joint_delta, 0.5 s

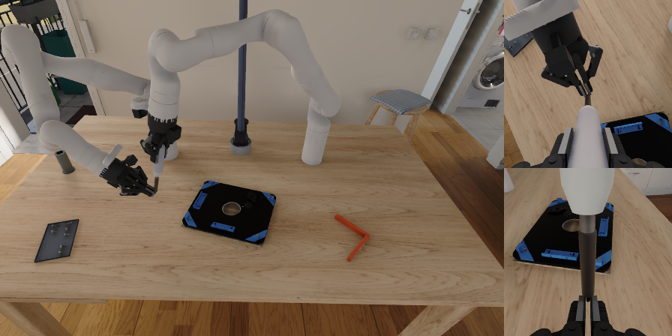R joints -70 61 -61 117 1 41 104, 410 -297 118, 7 78 -62, 100 -10 -1, 5. L joints 50 44 -7 48 -5 77 64, 416 -230 280, -3 -25 -97, -88 46 -9, 30. Camera 1072 28 783, -77 2 -64, 0 100 4

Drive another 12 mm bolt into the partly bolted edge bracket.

R479490492488498532504508 L496491500494499514497471
